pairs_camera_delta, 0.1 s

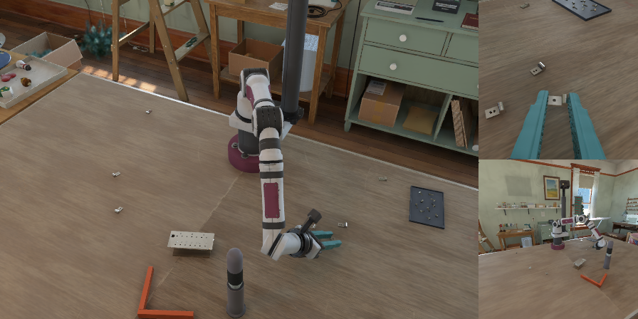R 251 214 1148, 70 8 71, 54 60 -59, 23. Camera 1718, -1 -75 -67

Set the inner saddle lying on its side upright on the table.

position x=+0 y=+13 z=+7 rotation rx=-2.0 ry=+1.5 rz=-2.0 grip=-3
